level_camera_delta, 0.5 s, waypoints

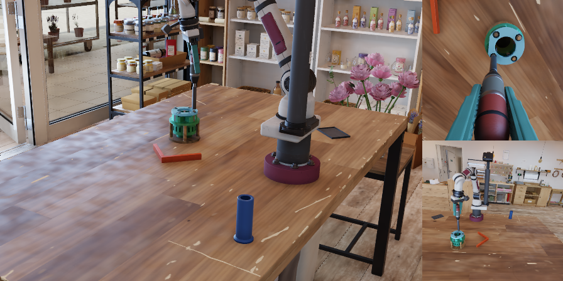R -42 405 1890, 16 99 5, -31 0 95, 32. Camera 665, 1 33 94, 100 -3 0

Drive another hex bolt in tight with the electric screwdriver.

R500511500500501499469
